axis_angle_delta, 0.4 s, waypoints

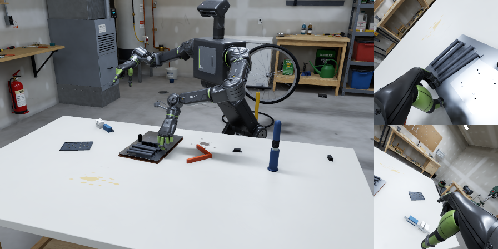R 520 -239 1018, 33 9 -94, 91 24 34, 72, tips 15 -12 123, 15 106 123, 6 43 75, -10 40 66, -21 39 59. L 505 222 801, -14 -8 -99, -87 -47 16, 29, tips 15 -25 124, 23 -69 126, 6 -69 125, -10 -41 66, -21 -39 60. Base. Camera 1229 1495 1476, -52 -78 -36, -83 55 0

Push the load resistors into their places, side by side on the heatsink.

right position: 0.0 0.0 0.0; gripper: 7.2; thumb: 0.0 0.0 0.0; index: 0.0 0.1 0.0; middle: 0.0 0.0 0.0; ring: 0.0 0.0 0.0; little: 0.0 0.0 -0.1
left position: -0.4 -0.2 -0.2; gripper: 3.0; thumb: 0.0 0.0 0.0; index: 0.0 0.0 0.0; middle: 0.0 0.0 0.0; little: 0.0 0.0 -0.1
base: 0.0 0.0 0.0
